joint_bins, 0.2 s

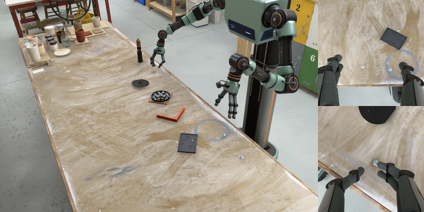R joints -17 62 72 85 -50 23, 397 -598 55, 34 14 -93, 62 -77 12, 29, tips 0 -24 145, 12 23 146, -12 23 147. L joints 12 30 119 25 -108 92, 503 358 257, 36 10 -93, -14 -98 -16, 126, tips 0 75 145, 12 -74 147, -12 -74 147. Torso joints 781. Base. Camera 1275 1287 1108, -35 -75 -57, -89 46 -6

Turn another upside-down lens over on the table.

157 116 110 109 91 79 59 128 128 128 128 128 128 128 128 128 128 128 128 128 128 128 255 128 128 128 128 128 128 128 128 128 128 128 128 128
